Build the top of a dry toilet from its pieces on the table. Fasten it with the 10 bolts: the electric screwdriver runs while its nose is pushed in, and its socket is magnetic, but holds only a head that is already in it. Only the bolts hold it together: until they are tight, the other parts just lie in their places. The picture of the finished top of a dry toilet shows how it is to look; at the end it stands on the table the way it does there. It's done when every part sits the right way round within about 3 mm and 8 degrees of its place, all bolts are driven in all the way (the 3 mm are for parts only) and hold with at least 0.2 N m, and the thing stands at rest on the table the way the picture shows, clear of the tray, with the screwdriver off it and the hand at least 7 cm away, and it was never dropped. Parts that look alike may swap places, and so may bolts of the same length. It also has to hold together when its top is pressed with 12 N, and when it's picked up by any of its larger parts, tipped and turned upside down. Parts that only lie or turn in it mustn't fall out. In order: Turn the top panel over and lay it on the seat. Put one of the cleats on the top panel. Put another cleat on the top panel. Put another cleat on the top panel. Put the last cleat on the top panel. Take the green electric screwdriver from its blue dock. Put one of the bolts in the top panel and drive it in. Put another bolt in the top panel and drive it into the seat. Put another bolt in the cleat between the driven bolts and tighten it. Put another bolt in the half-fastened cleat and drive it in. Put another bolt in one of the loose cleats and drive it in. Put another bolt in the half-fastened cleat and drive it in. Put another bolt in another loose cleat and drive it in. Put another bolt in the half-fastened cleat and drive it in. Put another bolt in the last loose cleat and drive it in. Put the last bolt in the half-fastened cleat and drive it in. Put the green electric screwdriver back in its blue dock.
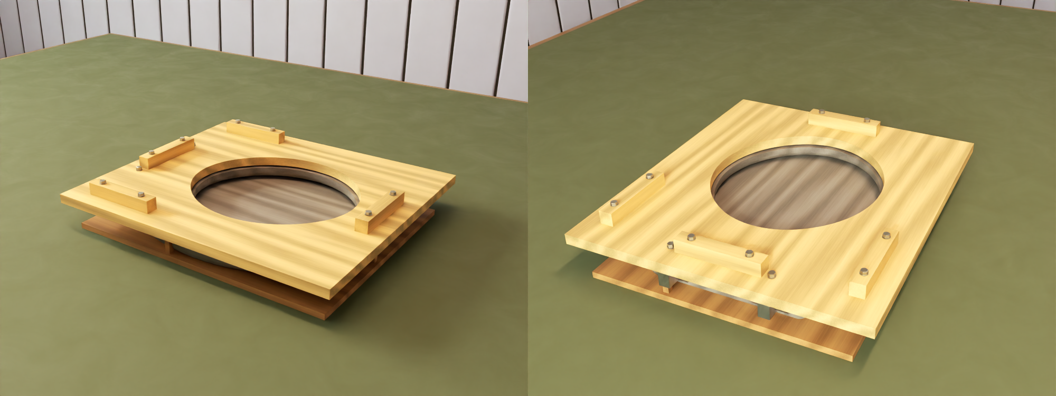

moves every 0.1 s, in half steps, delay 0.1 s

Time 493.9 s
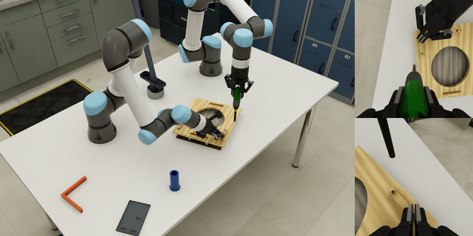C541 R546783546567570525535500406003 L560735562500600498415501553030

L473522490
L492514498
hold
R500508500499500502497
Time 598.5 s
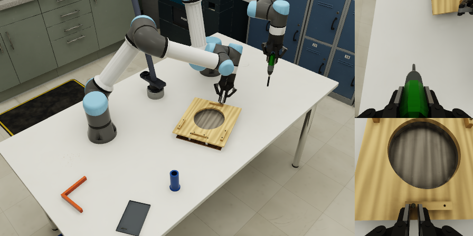C541 R553784615476588458409494540011 L618735636500600498415501553030

hold
hold
hold
hold
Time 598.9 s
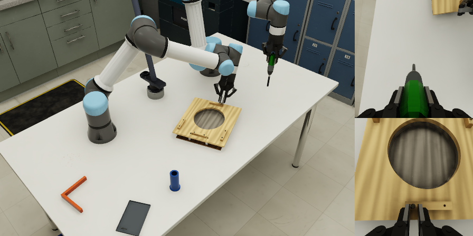C541 R553784615476587458409494540011 L618735636500600498415501553030

hold
hold
hold
hold
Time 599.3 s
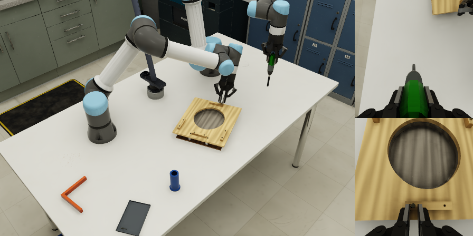C541 R553784615476587458409494540011 L618735636500600498415501553030

hold
hold
hold
hold
